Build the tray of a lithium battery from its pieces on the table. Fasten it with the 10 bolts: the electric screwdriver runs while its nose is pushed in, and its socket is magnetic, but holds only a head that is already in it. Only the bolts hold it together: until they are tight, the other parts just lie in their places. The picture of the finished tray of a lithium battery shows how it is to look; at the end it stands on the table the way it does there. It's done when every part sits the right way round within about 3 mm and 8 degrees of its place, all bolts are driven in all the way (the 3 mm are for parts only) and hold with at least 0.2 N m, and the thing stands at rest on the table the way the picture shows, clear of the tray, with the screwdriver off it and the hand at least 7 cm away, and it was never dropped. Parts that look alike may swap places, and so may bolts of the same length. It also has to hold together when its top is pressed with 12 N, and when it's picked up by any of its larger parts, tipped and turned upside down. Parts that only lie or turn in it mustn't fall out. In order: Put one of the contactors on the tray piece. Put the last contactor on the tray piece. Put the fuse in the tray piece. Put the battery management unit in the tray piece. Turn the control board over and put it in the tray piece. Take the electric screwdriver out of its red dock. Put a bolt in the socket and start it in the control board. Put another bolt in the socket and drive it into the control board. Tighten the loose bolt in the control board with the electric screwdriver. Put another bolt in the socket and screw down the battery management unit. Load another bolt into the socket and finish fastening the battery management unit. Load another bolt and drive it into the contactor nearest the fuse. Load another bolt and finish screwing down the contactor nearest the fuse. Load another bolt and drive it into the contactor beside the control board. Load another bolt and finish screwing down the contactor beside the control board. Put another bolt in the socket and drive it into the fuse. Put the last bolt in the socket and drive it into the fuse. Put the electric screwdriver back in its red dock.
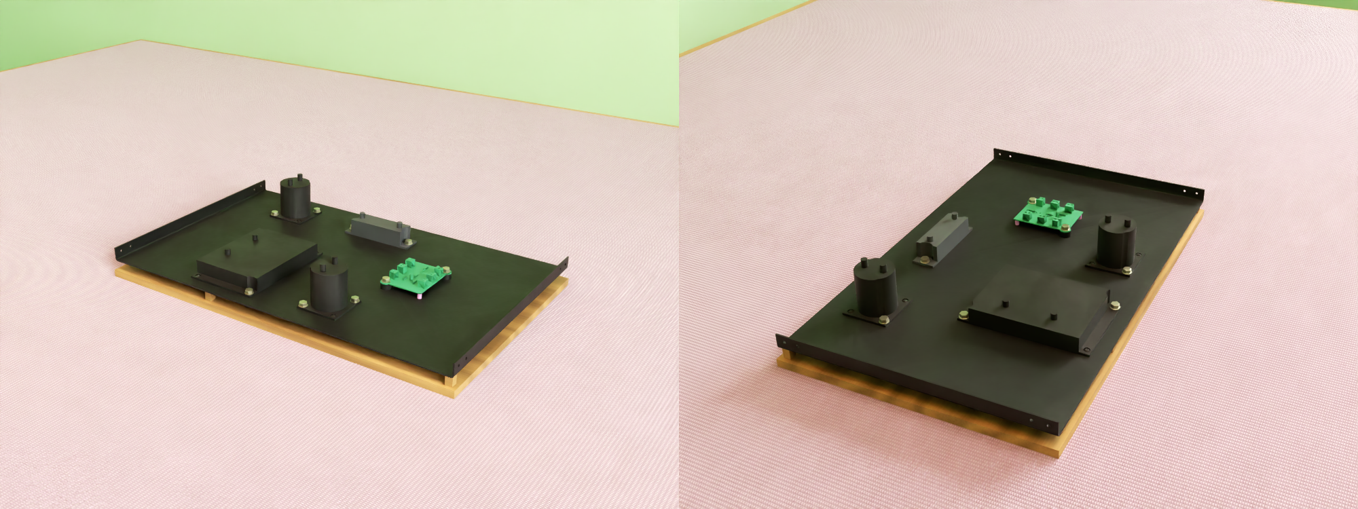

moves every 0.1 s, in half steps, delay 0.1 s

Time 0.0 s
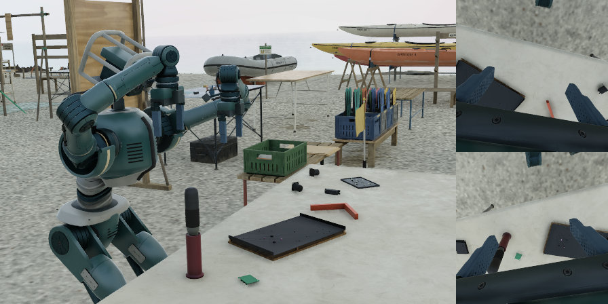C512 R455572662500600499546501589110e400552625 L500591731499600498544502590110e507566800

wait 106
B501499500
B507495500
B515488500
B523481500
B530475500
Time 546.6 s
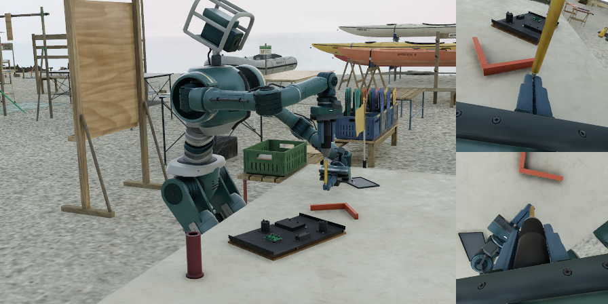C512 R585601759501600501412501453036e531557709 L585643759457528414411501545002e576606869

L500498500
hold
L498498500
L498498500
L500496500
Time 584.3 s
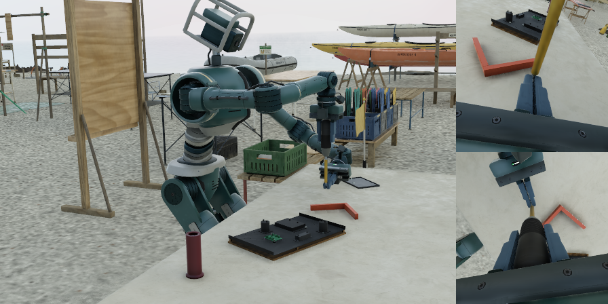C512 R585600760498600500583502444036e530555709 L585642759457531415411501546002e573609869

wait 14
R500498500500504500500
R500500502500516500500
R502500502500530500500
R502500502500538500500
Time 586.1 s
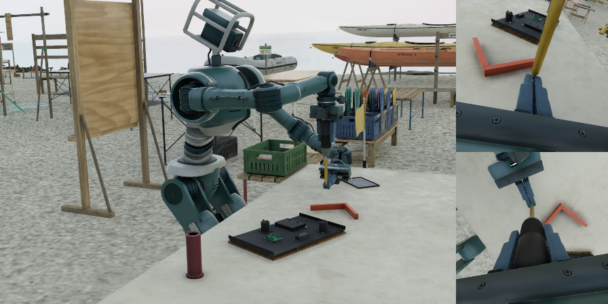C512 R585600760498600500579502438036e530555709 L585642759457531415411501546002e573609869

R500500502500540500500
R498500500500538500500
R498500500500538500500
R498500498500538500500
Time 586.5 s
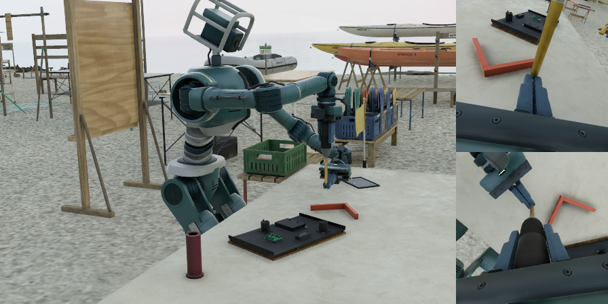C512 R586601760499600500558501419036e530555709 L585642759457531415411501546002e573609869

R500500498500538500500
R500500498500538500500
R502500500500538500500
R502500500500538500500
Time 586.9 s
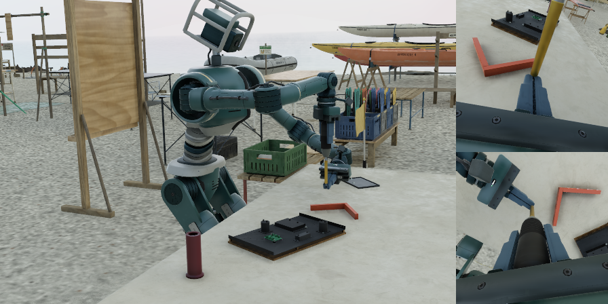C512 R586601760499600501534501406036e530555709 L585642759457531415411501546001e573609869

R502500502500538500500
R500498502500538500500
R498500504500538500500
R498500502500538500500
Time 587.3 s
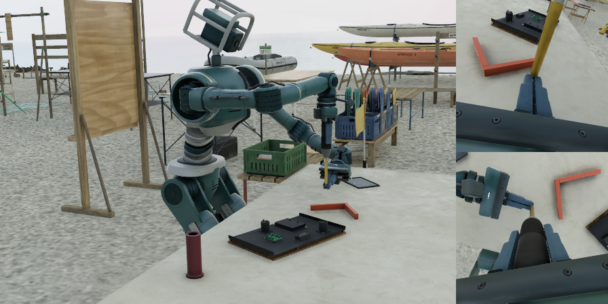C512 R586601760499600501506501400036e530555709 L585642759457531415411501546002e573609869

R498500500500538500500
R498500500500538500500
R498500498500538500500
R498500498500538500500
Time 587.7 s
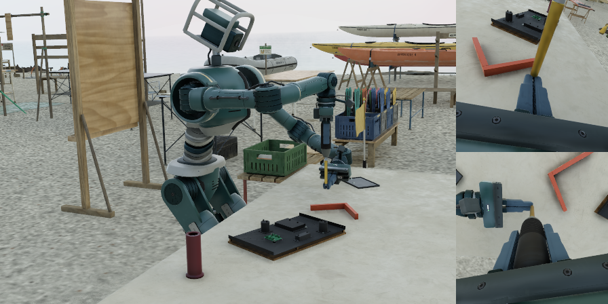C512 R585601760500600501475501403036e530555709 L585642759457531415411501546002e573609869

R500500498502538500500
R500500500500538502500
R500500502500536502500
R500500502500522500500
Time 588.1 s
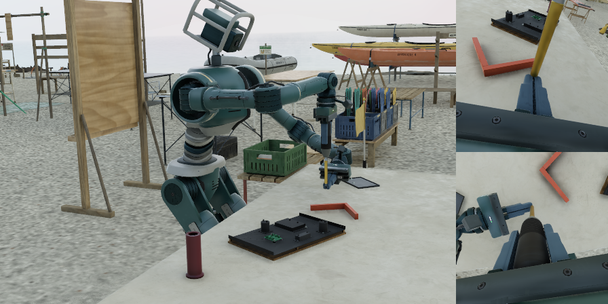C512 R586601759500600501453501412036e530555709 L585642759457531415411501546001e573609869

hold
hold
hold
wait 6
L500500498498500500514
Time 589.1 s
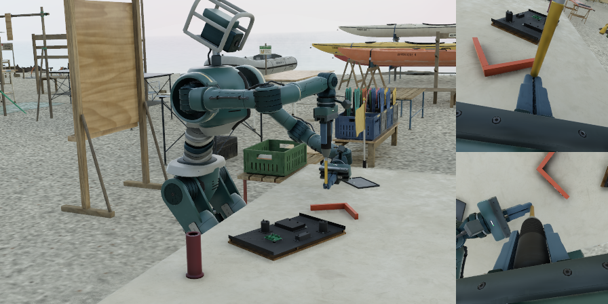C512 R586601759500600501447501415036e530555709 L585642759457531415411501546002e573609869

L500500498498500500506
R500494500
R500478500
R500466500
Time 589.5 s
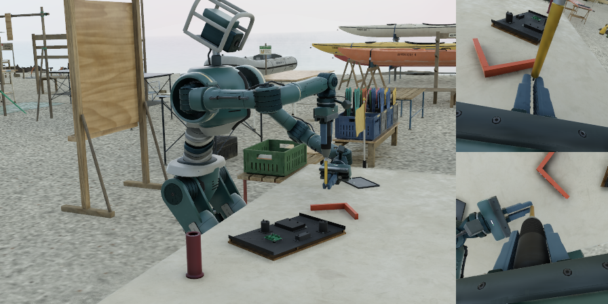C512 R585601759500600501447501415036e530555709 L585642759457530415411502546006e573610869

R500462502
R500470500
R500482500
hold
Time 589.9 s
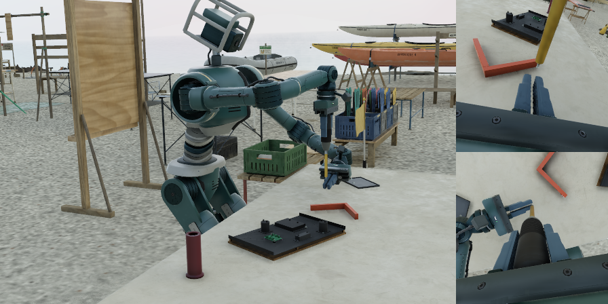C512 R586595759500600502447501415036e530552709 L585642759457530415411502546006e573610869

hold
hold
hold
hold
hold
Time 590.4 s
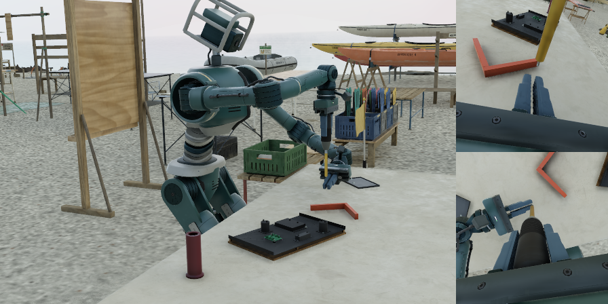C512 R586594759500600502447501415036e530551709 L585642759457530415411502546006e573610869

hold
hold
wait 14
R498494500 L502500504502498500505
R496488496500502500500 L505500513508498501500
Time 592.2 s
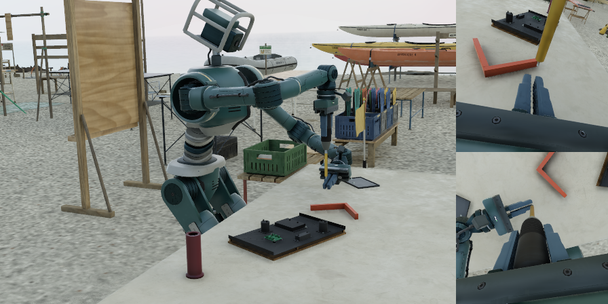C512 R586594759500600502447501415036e530551709 L585642759457530415411502546006e573610869

R493476489500506500500 L509502525514498502500
R488464483500510500500 L518504538522496502500
R481456472500512500500 L526506555532492501500
R471452457500516500500e465460466 L536508574544488503500
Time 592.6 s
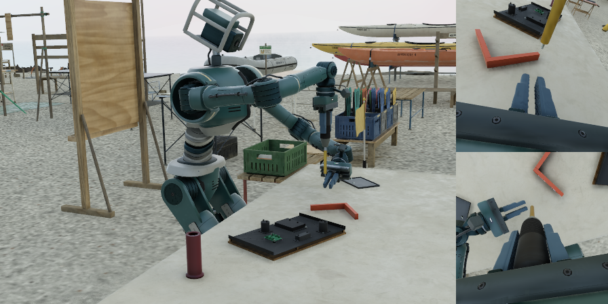C512 R584590757500600502444501417036e529549708 L587643764458538417410497544011e575606873

R462452442500518500500 L543510589550486503500
R455458429500518500500e441462447 L547508602556482502500
R448470420500516502500e432468444 L551508608558478500500
R443482415500516502500 L551506608559476498500
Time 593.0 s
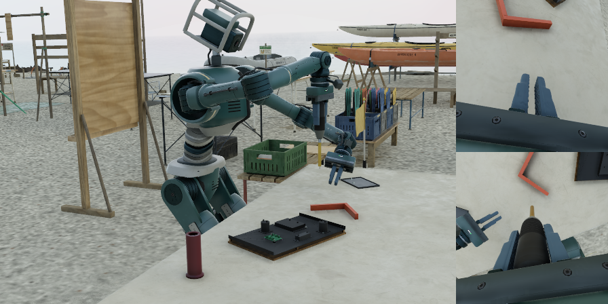C512 R577581746501600502435502424036e520542699 L596645782466564431406482530011e580594883

R441492411500516500500 L549508608557474496500
R441496409500514500500 L551504608557472494500
R440498407500514500500 L552504610555470492500
R439500409500514502500 L552504610554470488500
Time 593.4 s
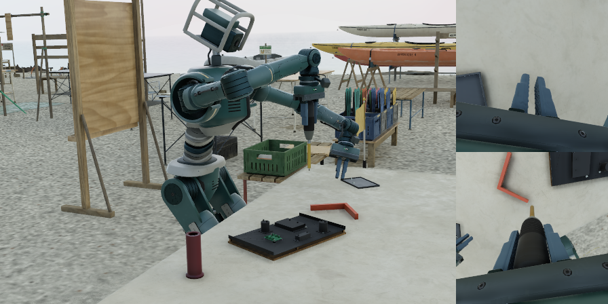C512 R565579728501600502426502432036e503541687 L607646805479588457403478503011e582582891

R439498409500514502500e413508466 L551504608552470488500
R438498409500514500500 L546506598546472487500
R438496409498514500500 L539508585538476486500
R438496409498516500500 L529512566530480487500
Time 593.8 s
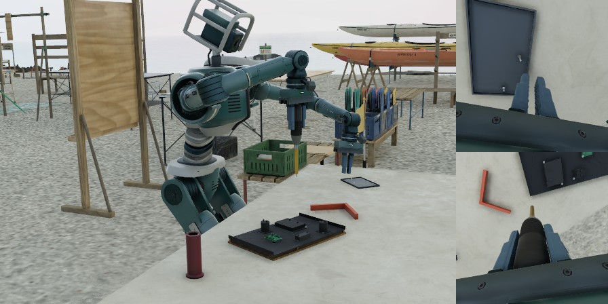C512 R552580709501600502420502440036e485544679 L617647827493599488404490475011e582576895

R439498409500516500500 L523514547521486490500
R439502409500514502500 L515516530513492495500
R441510411500514502500 L506514515506496497500
R448522420500516500500 L502512504
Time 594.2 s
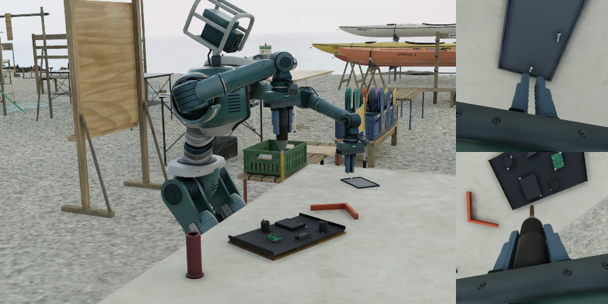C512 R539580689501600502414501449036e468548677 L623650838501600504407502464011e582576895

R455536431500516500500 L500508500
R462550442500516500500
R469564452498516500500
R478574465498514500500
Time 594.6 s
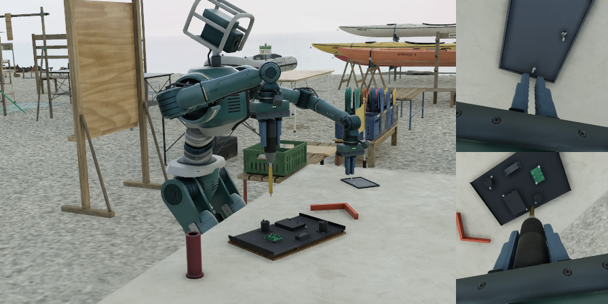C512 R529587674501600502409502459036e457553677 L623651838501600505407503463011e582576895

R484574476500510500500
R490568485500508500500
R493556491500506500500
R496542496500504500500
